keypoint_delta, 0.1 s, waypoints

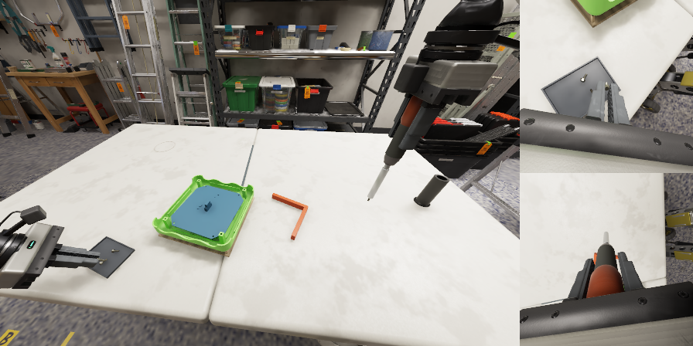R 262 144 292, 0 100 0, -15 0 -99, 35. L -402 416 198, 56 79 25, 41 0 -91, 7. Base. Head -6 38. Camera 468, 0 62 79, 100 0 0

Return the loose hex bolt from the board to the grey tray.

R501499499495500466505500534 L501524498501501497497501505 B500500500 E496500
